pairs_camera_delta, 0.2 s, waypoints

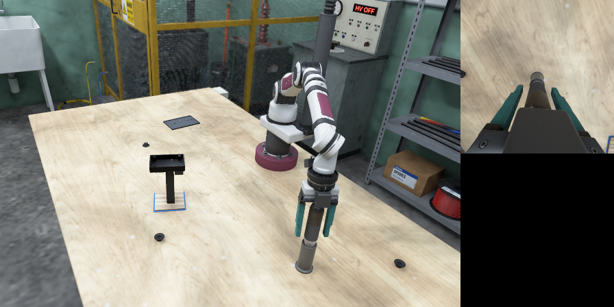R 206 195 880, -4 90 44, -100 -2 -6, 60. Camera 728, 6 -86 -50

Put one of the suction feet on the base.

position x=+0 y=-2 z=-1
